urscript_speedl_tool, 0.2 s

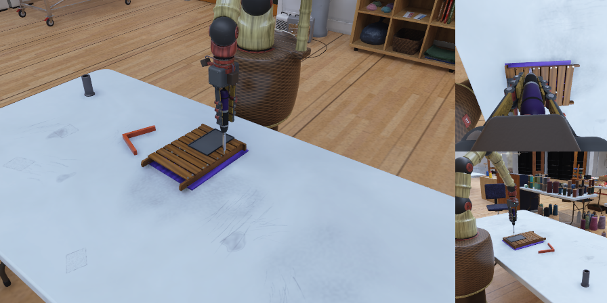R -11 641 1106, 0 100 -3, -65 -3 -76, 29. Base. Camera 828, 0 58 82, 100 0 0

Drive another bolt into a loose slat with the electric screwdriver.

speedl(in_tool([-0.001, -0.002, 0.012, 0.00, 0.00, 0.00]), a=5)
rq_move(255)
set_base([0.000, 0.000, 0.00])
